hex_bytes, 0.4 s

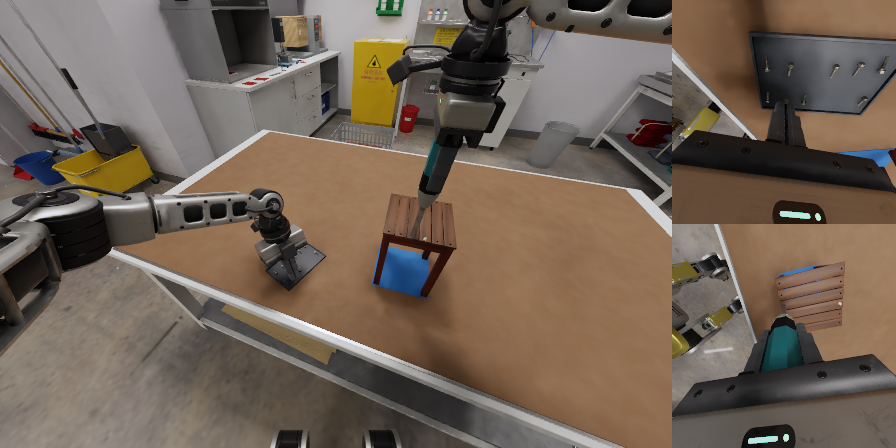R 156 191 306, 0 100 0, 27 0 96, 34. L -113 506 333, 20 95 -24, 77 0 64, 2. Base. Head 0 44. Camera 532, 0 70 72, 100 0 0

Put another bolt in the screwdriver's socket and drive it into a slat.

800800800800800800FD58217F57F4808A937FCFEF800800800800800
